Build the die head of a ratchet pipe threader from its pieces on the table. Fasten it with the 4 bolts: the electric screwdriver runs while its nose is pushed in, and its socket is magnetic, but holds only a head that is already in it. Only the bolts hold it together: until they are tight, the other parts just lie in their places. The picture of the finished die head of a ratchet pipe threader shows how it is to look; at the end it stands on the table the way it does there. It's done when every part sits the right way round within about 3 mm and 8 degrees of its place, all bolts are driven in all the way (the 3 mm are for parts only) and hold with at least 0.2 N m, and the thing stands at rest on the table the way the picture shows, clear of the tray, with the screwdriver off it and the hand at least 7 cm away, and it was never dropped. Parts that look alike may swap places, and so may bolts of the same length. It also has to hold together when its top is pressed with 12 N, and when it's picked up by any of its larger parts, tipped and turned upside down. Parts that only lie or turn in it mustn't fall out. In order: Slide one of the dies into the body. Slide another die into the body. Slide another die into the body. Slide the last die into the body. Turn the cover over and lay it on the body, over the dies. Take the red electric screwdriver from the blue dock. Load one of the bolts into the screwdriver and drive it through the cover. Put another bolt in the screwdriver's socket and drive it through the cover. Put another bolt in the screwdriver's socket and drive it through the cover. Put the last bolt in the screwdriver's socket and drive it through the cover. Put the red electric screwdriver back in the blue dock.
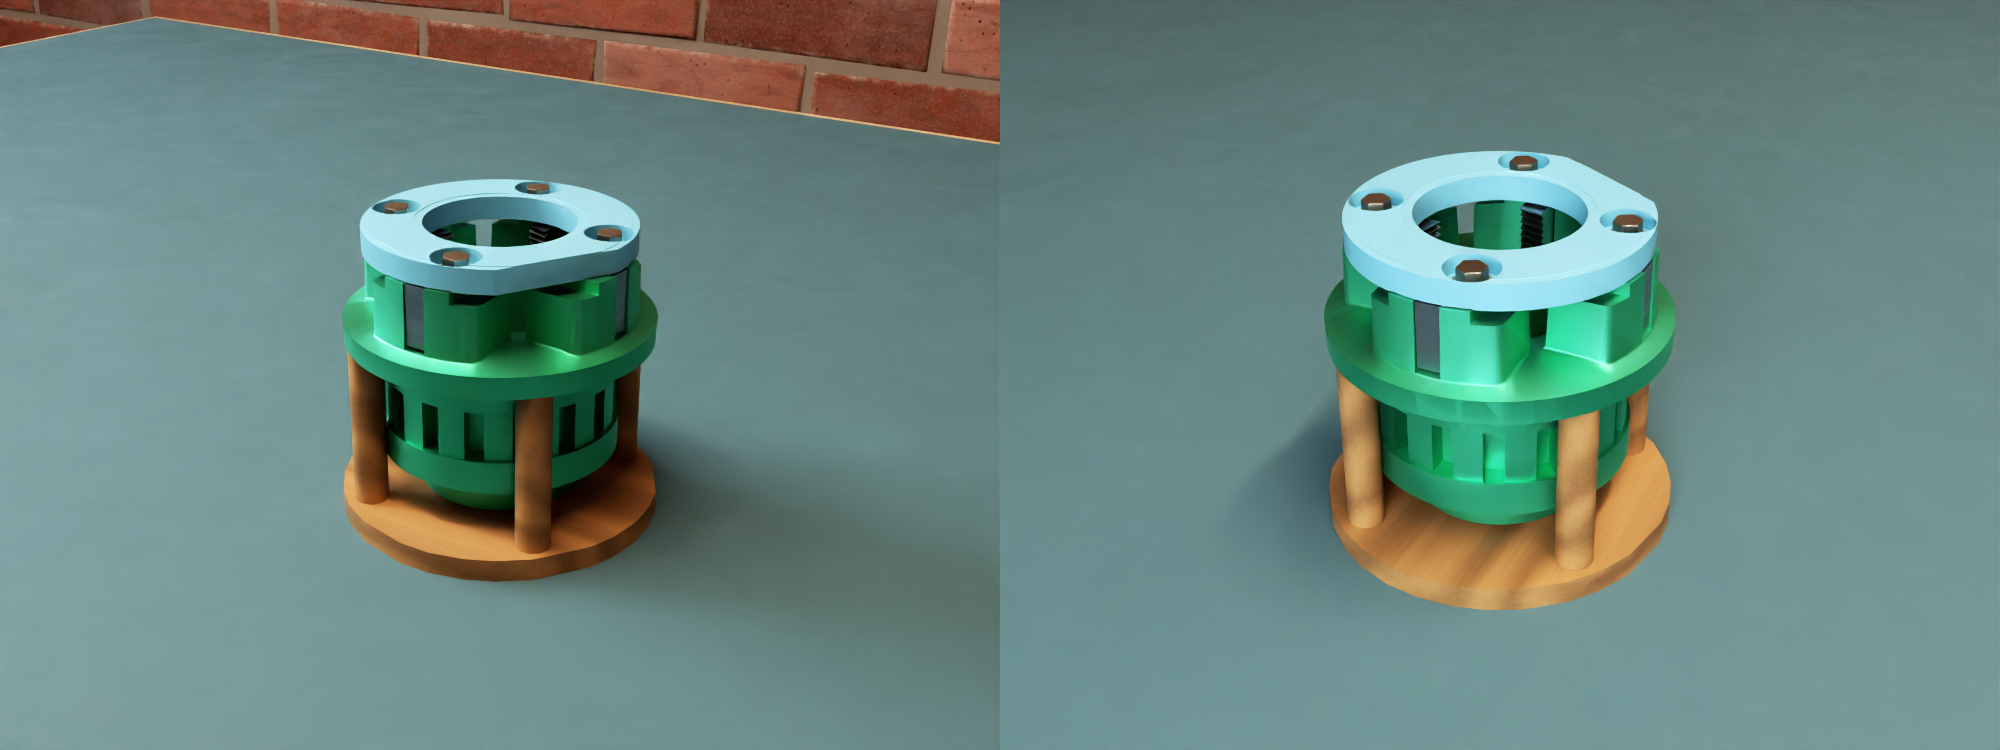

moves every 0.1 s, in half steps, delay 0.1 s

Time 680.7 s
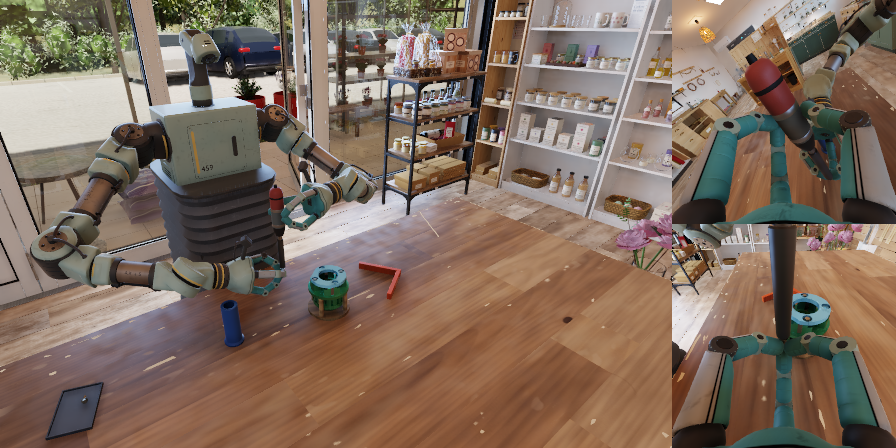C527 R465645461582530549532548418000t500491633i507505633m494503632e347613438 L467603460431503428428499569022t500529646i506488640m495487640e520628567

hold
Ri495494495
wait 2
L497498503
L497500503
L497502503
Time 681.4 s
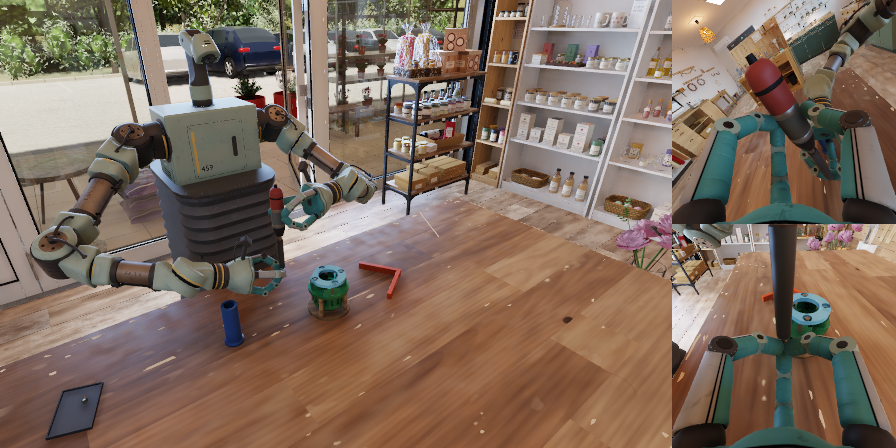C527 R465645461582530549532548418000t500491633i507505633m494503632e347614438 L467603460431503428428499569022t500529646i506488640m495487640e520628567

L497506503
L499508501
L500510503
Rt500503498 L500508503
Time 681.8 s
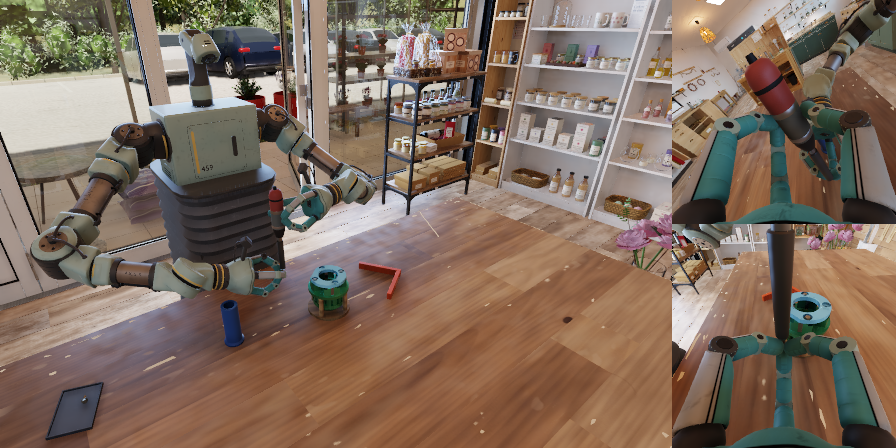C527 R465645461582530549531548418000t500491633i507505633m494503632e347614438 L467604460431502428428499569022t500529646i506488640m495487640e519629567

Ri496494495 L499506501
L499502501
L499496501
L499490501
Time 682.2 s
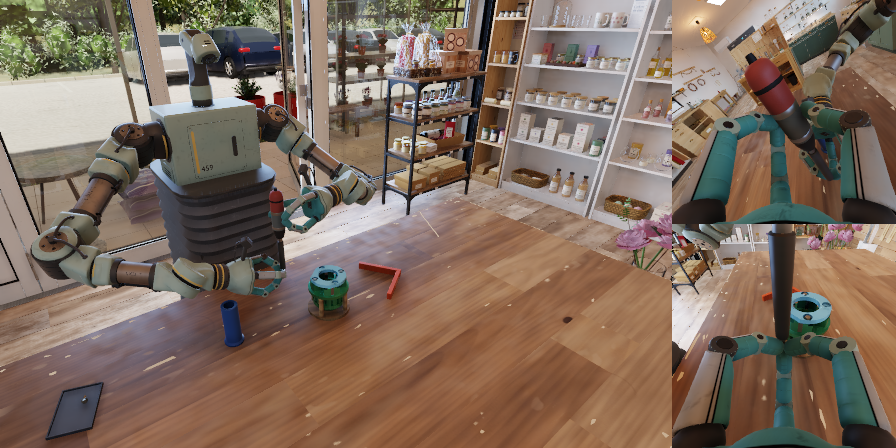C527 R465645461582530549531548418001t500491634i507505633m494504632e347614438 L467604460431502428428499569022t500529646i506487640m495487640e519629567

L497486503
L497486503
hold
L500492503
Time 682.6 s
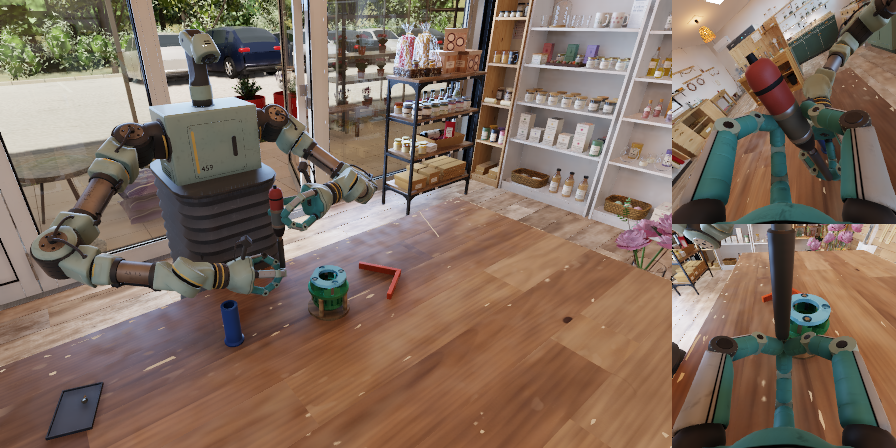C527 R465644461582530549532548418000t500491633i507504633m494503631e347614438 L467603460431503428428499569022t500529646i506488640m495487640e520628567

L500494503
Ri495495494
hold
Rt500504498
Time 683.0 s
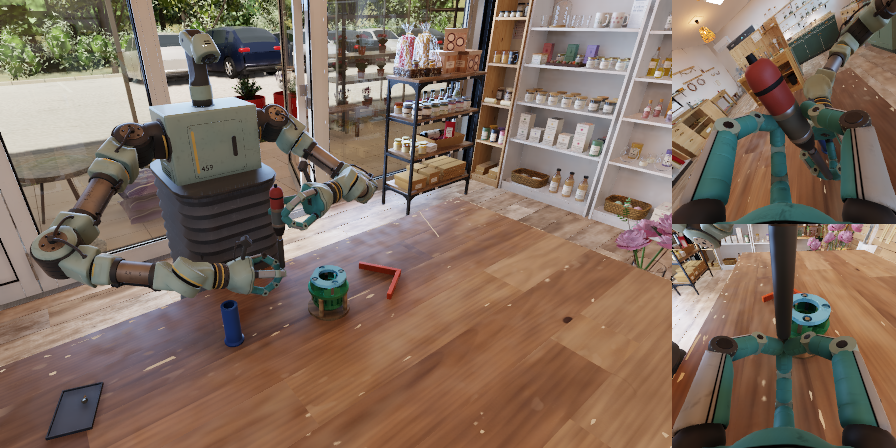C527 R465645461582530549532548418000t500491633i508504633m494503631e347613438 L467602460431503428428499569022t500529646i506488640m495487640e520628567

Ri494494494m504497497
Ri493494493m505497496
Rt500505497i492493493
Rt500506497i491493492m506496495
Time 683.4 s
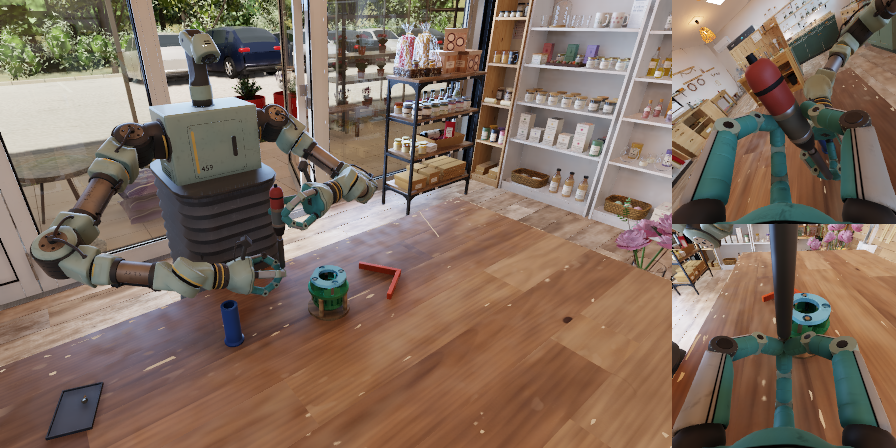C527 R465645461582530549532548418000t500491633i508504633m495503631e347614438 L467602460431503428428499569022t500529646i506488640m495487640e520628567

Rt500503499i494495495m503498498
Ri495495495
L497498503
L497500503
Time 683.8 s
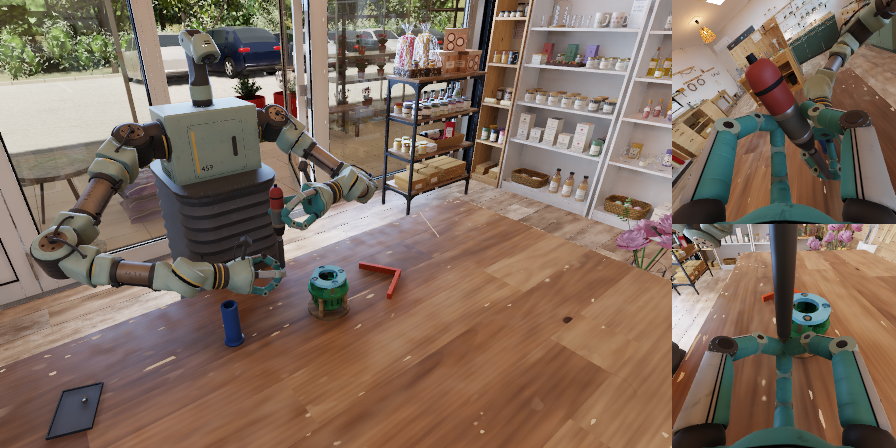C527 R465645461582530549532548418000t500491633i508504633m495503631e347614438 L467602460431503428428499569022t500529646i506488640m495487640e520628567

L499504501
L499508501
L500512503
L500512503
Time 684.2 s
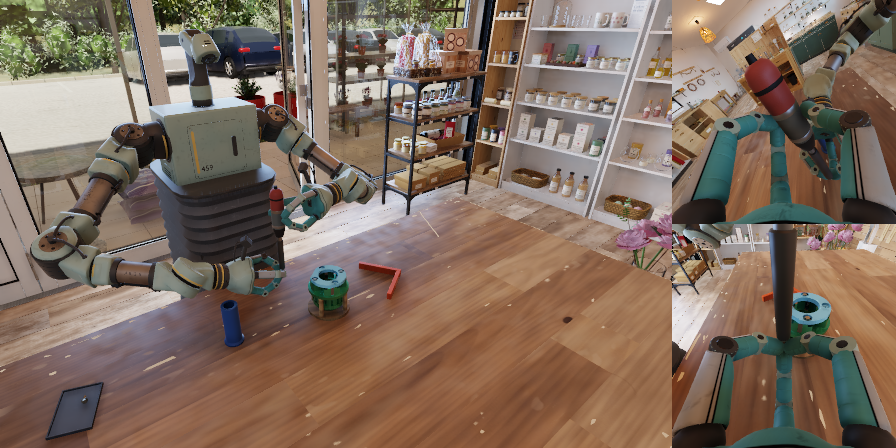C527 R465645461582530549531548418000t500491633i508504633m495503632e347614438 L467604460431503428428499569022t500529646i506487640m495487640e520628567

Rt500503498i494494494
Rt500504498i493494493m505497496
Rm506496495 L497498503
Rt500505497i492493492 L496492501
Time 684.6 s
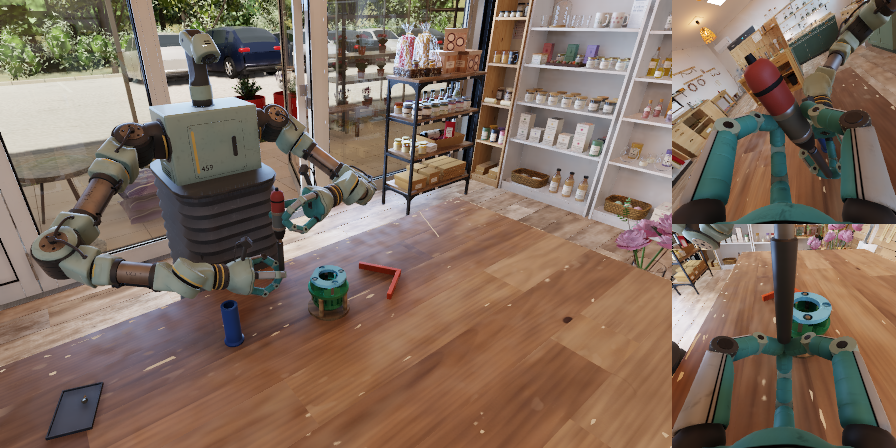C527 R465645461582530549531548418000t500491633i507505633m494504632e347614438 L468605460431502428428499569022t500529646i506487640m495487640e519629567

Rm507495494 L497486503
Rt500506496i491492491m508495493 L497484503
Ri490492490m508494493 L499484504
Rt500507496i489492490m508494493
